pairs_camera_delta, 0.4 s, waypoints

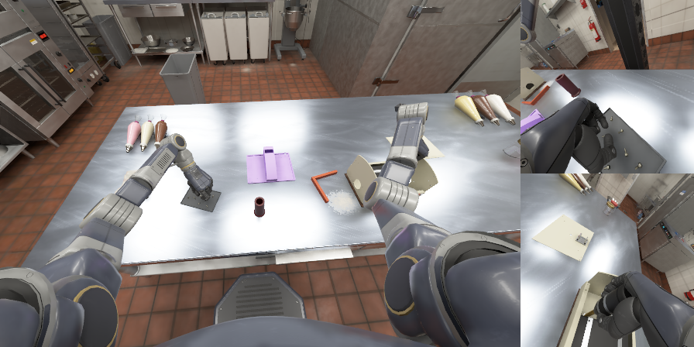R 575 -63 716, -6 57 82, 99 11 -1, 27, tips 16 28 123, 24 70 125, 7 71 124, -10 43 56, -21 42 51. L -247 100 727, -9 71 70, -83 -44 35, 3, tips 18 -34 106, 18 -60 108, 6 -44 74, -10 -40 66, -21 -39 60. Base. Camera 672, 0 -59 -80

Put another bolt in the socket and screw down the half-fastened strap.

R: position x=+0 y=+4 z=+2 rotation rx=-0.4 ry=-0.4 rz=+0.3 grip=-15 thumb thumb_x=+2 thumb_y=+30 thumb_z=-12 index index_x=-2 index_y=-15 index_z=-4 middle middle_x=+0 middle_y=-17 middle_z=-7 ring ring_x=+0 ring_y=-1 ring_z=+1 little little_x=+1 little_y=-1 little_z=+0 | L: position x=-2 y=+7 z=+2 rotation rx=+0.0 ry=+0.0 rz=+0.0 grip=-1 index index_x=+0 index_y=+1 index_z=+0 middle middle_x=+0 middle_y=+0 middle_z=-1 ring ring_x=+0 ring_y=-1 ring_z=-1 little little_x=+0 little_y=+0 little_z=+0 | base forward=+0 left=+0 turn_left=+0.0
